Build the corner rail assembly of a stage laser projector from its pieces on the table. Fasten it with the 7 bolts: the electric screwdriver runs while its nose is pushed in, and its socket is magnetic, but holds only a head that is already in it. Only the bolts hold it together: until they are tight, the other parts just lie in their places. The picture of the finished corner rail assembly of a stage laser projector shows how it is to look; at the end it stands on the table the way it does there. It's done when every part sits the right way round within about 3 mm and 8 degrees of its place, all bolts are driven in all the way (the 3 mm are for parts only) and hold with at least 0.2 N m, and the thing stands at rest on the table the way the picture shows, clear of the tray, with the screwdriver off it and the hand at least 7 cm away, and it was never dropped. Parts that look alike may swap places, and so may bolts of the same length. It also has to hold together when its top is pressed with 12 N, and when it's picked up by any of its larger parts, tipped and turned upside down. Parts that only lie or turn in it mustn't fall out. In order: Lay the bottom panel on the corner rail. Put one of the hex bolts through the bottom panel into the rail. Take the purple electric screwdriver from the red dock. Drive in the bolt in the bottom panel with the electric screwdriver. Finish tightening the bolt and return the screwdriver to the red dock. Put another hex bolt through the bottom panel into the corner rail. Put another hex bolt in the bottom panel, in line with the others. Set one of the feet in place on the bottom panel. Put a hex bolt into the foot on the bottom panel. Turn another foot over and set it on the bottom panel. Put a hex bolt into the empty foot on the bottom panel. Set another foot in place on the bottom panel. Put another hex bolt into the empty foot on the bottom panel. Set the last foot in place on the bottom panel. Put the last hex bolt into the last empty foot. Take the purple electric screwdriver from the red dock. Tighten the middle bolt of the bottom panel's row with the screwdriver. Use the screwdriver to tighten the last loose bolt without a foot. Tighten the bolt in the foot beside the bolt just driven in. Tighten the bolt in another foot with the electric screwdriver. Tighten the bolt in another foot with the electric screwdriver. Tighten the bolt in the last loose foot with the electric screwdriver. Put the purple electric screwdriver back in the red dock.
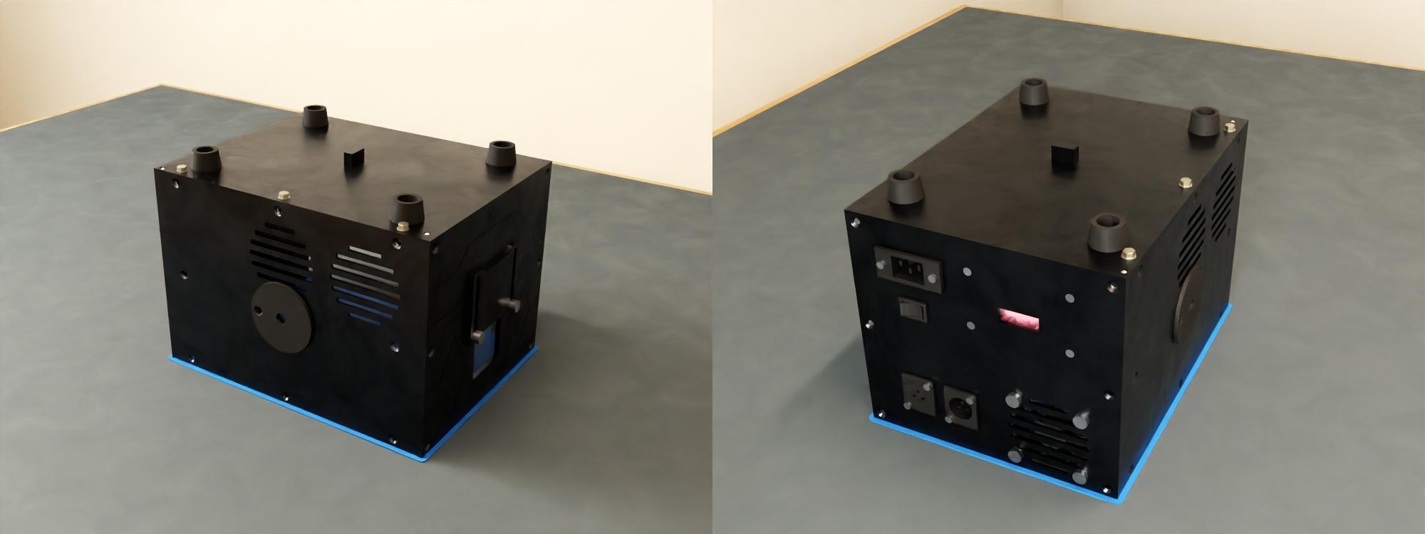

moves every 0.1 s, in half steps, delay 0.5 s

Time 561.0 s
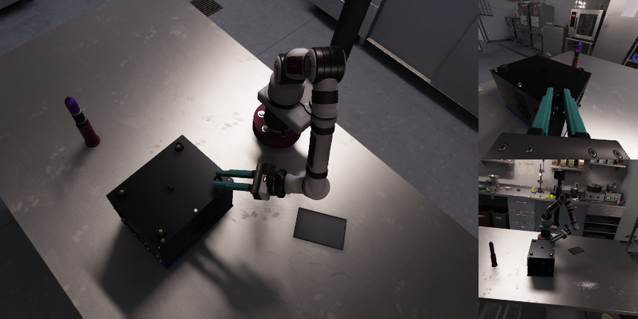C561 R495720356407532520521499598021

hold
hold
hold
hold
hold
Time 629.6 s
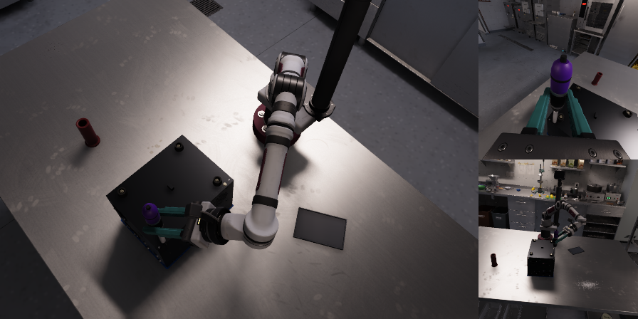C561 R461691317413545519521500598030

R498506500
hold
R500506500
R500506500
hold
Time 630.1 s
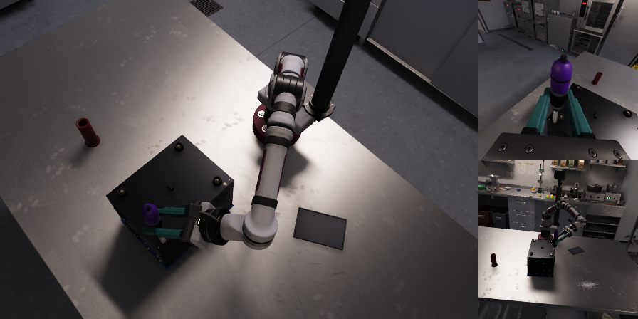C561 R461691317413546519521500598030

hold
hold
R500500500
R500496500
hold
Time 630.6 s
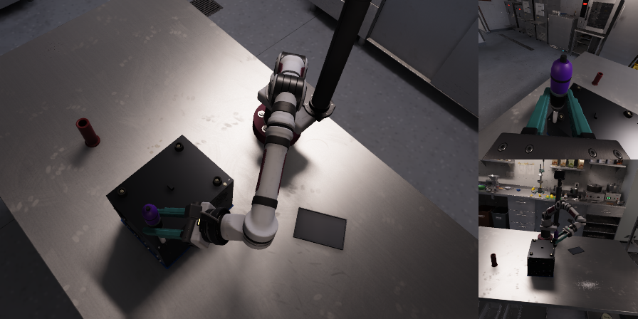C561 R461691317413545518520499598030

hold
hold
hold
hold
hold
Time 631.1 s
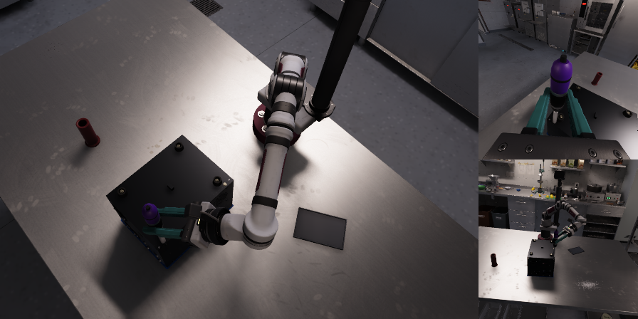C561 R461691317413545519521500598030

hold
hold
hold
hold
hold
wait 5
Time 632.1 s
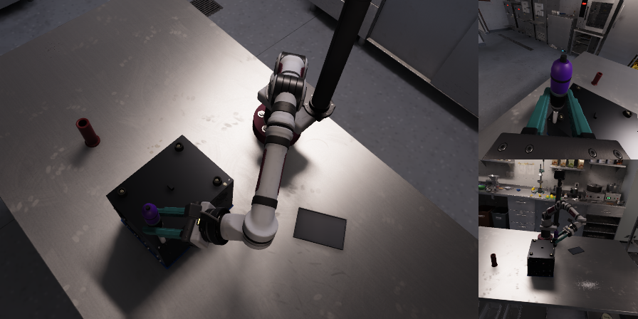C561 R461691317413546519521500598030

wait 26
R500494500
R500482500
R494468507
R485464521
R479468528
R482478524
R488488516
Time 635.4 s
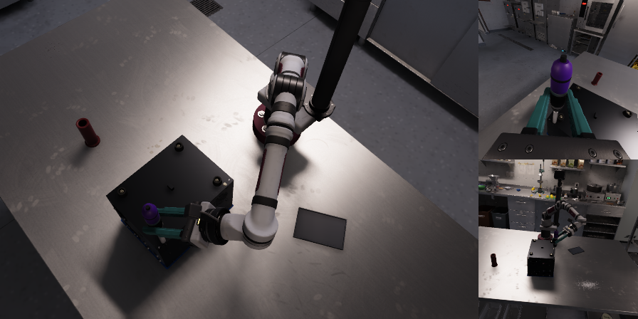C561 R461690317413546519521500598030

R494494507
hold
hold
hold
hold
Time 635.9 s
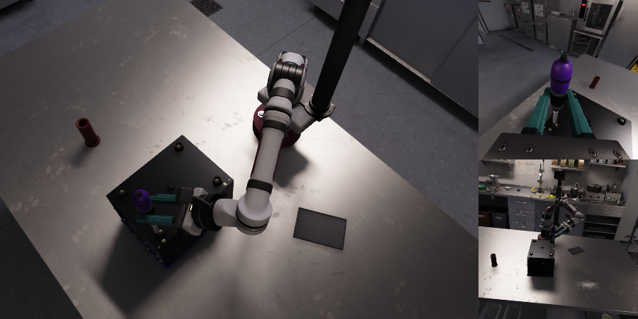C561 R457683322413546519521500598030

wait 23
R502502500498500500500
R503512505495500495500
R504518507494500492500
R502518509494500492500
R503514507493500494500
R501508502
R502504500
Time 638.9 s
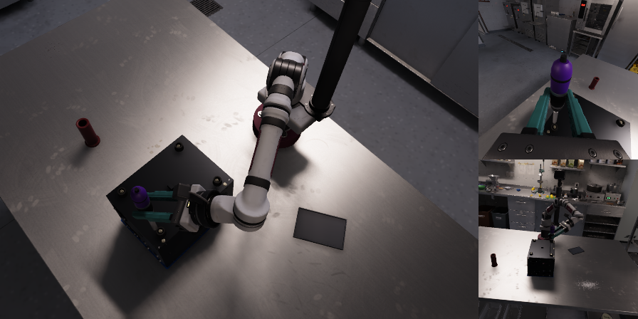C561 R457683323413546518521501598030

R502504500
R502504500
R500506500
R500506500
R500508500
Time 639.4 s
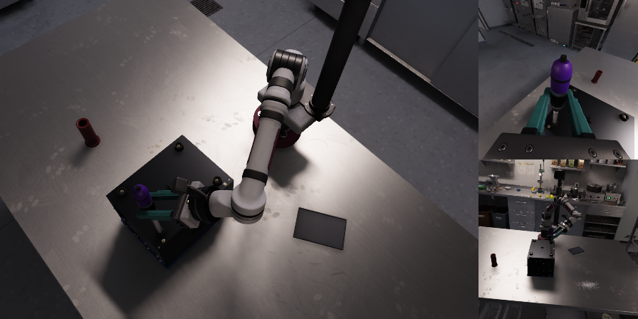C561 R457687324416551516521505598030

hold
hold
hold
R500504498
hold
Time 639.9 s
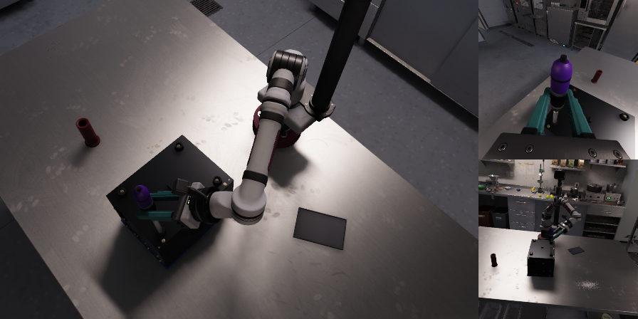C561 R457688324416551516521504598030

hold
hold
hold
hold
hold
hold
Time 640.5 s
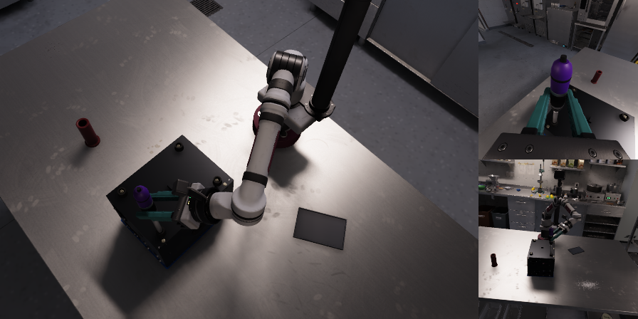C561 R457688324415551516521504598030

hold
R500502498
R500498498
R500494500
R498492500
R498484500
R500476500502500500500
R501476496505500505500
R498484491510500511500
R496490491510500511500
hold
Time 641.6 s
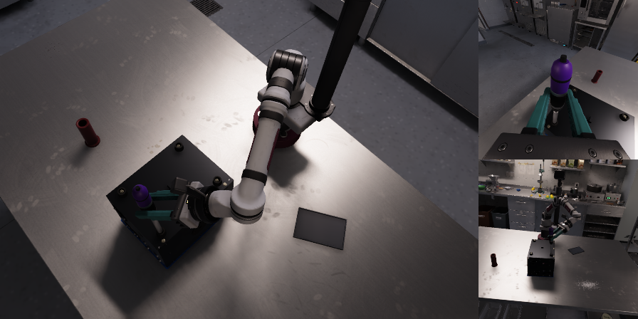C561 R457687324416552516521504598030

hold
hold
hold
hold
hold
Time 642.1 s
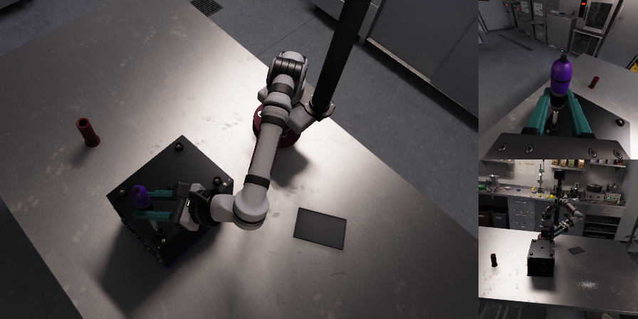C561 R457683323413546519521500598030

hold
hold
hold
hold
hold
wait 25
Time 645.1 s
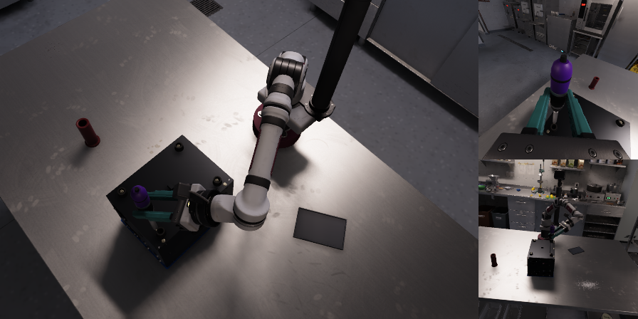C561 R457683323413546519521500598030

hold
hold
hold
hold
hold
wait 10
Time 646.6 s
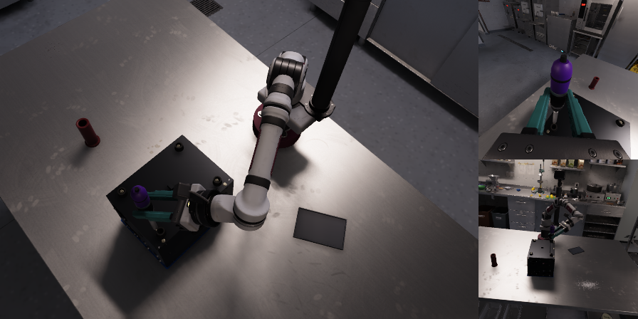C561 R457683323413546519521500598030

hold
hold
hold
hold
hold
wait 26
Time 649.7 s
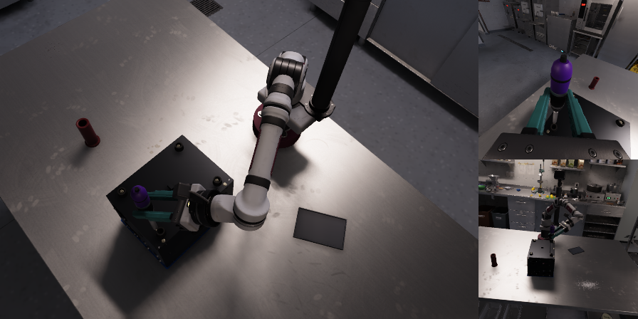C561 R457683323413546519521500598030

hold
hold
hold
hold
hold
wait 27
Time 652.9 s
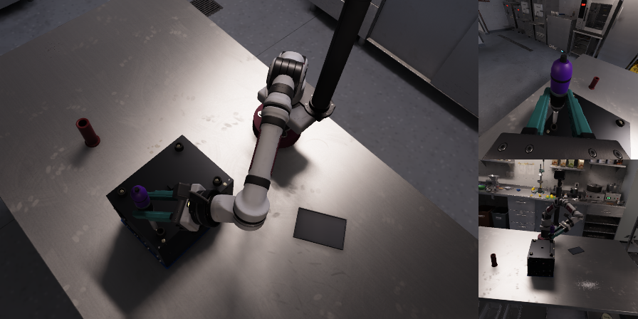C561 R457683323413546519521500598030

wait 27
R506500499
R513500497
R515504495
R507510497
R502512499
R500512500
R500510500
R497508497
R499504496
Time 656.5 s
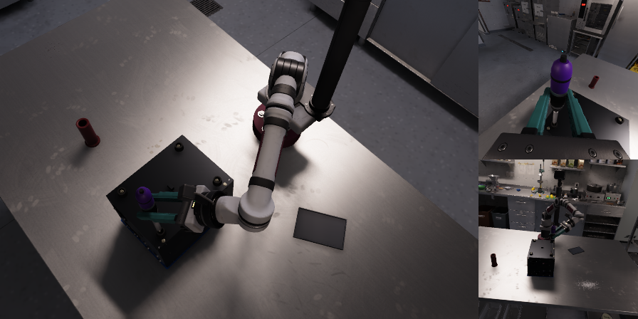C561 R459684322413546518521500598030

R503504497
R506502499
R506502501
R503504503
hold
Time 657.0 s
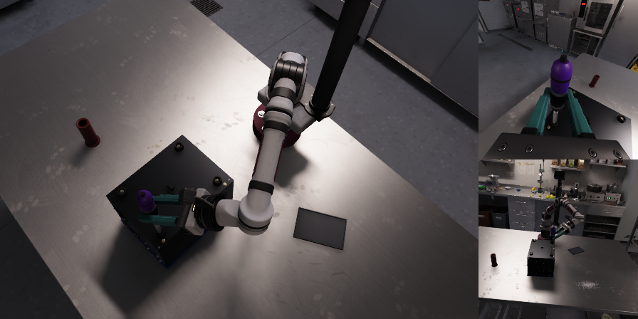C561 R459686322413546519521499598030

R500502502
R497502503
R496502501
hold
R499504498
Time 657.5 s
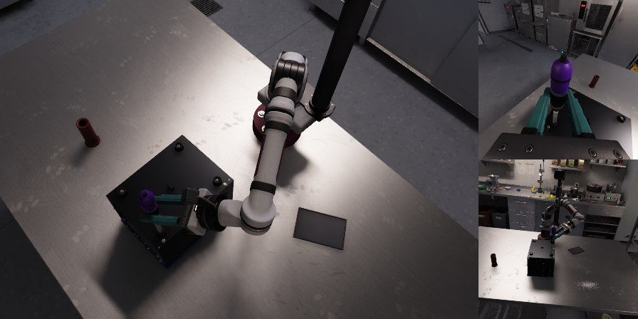C561 R460686322413545518521500598030

R499504498
R500504498
R502502499
hold
R504502501
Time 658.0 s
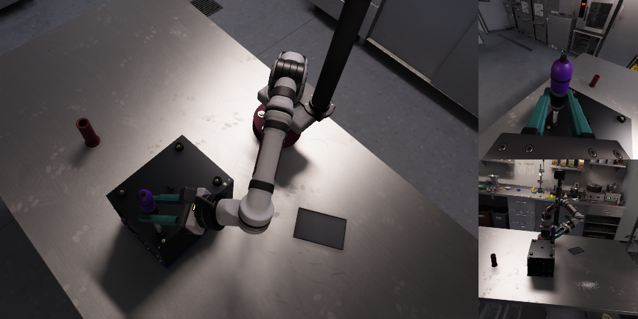C561 R459686322413546518521500598030

hold
R501504502
R500504502
R497504503
hold
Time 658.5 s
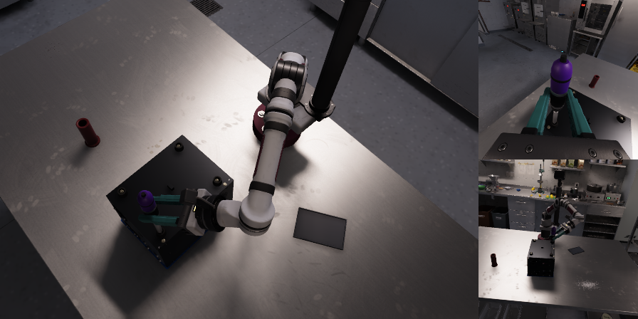C561 R459686322413545519521500598030

R498502500
hold
R500502498
hold
hold
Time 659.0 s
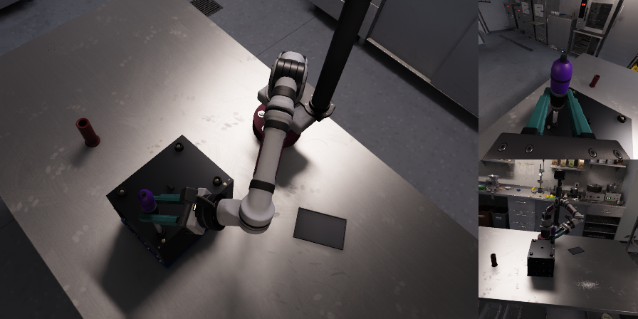C561 R459686322413546518521501598030

R502504500
hold
R502502500
R500502502
hold
R500504500
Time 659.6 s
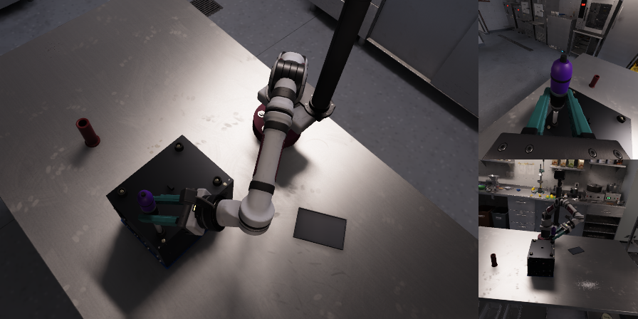C561 R459686322413546519521500598030

hold
hold
hold
hold
hold
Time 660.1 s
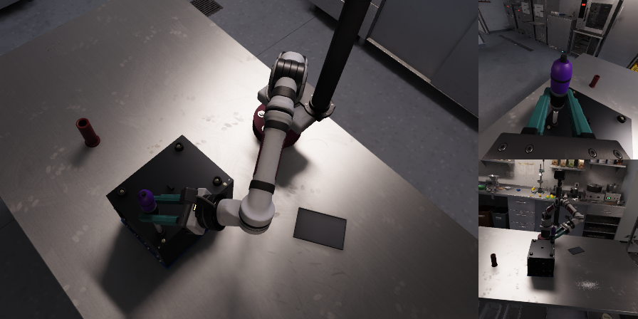C561 R459686322413546518521500598030

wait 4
R502500500
R502498500
R502500499
R504500499
R504502501
R501502504
hold
R495498503
R494498501
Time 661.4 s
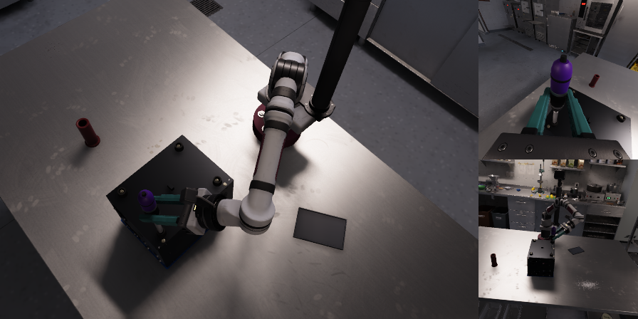C561 R460686322413546519521500598030

hold
R499498498
R499498496
R501500494
R503500497
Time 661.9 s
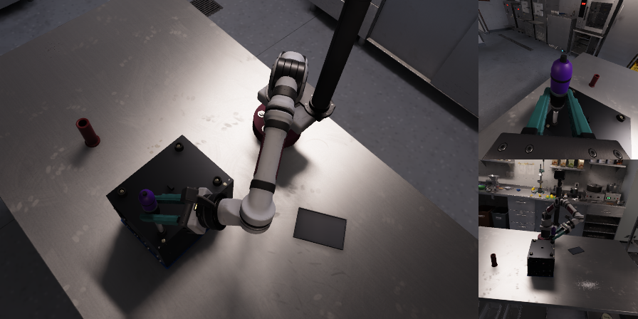C561 R460687323413546518521500598030

R504500499
R506498501
R503498503
R501498504
R499498506
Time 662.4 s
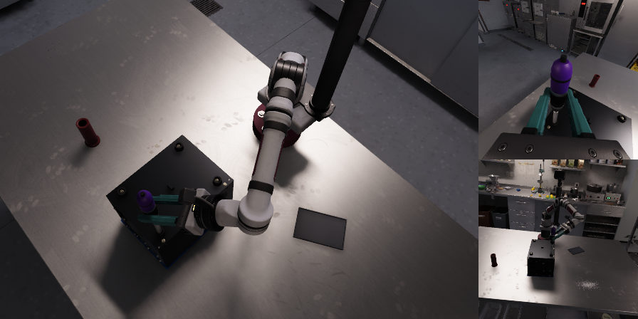C561 R459687322413546519521500598030

hold
R498498501
R496500499
R497500497
R499498496
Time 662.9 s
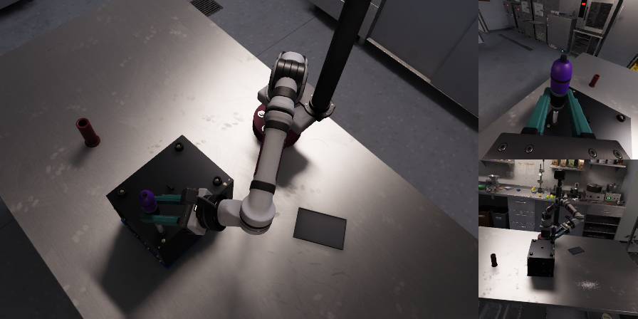C561 R460686322413546518521500598030

R501498496
hold
R502500499
hold
R501500502
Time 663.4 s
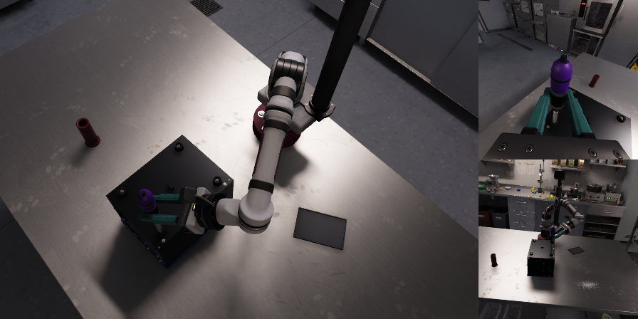C561 R459686322413546519521500598030

hold
R501498502
hold
R500498500
R498500500
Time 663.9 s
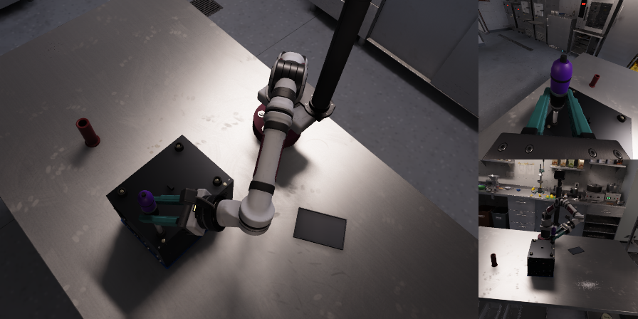C561 R459686322413546519521500598030

hold
R500500500
hold
hold
hold
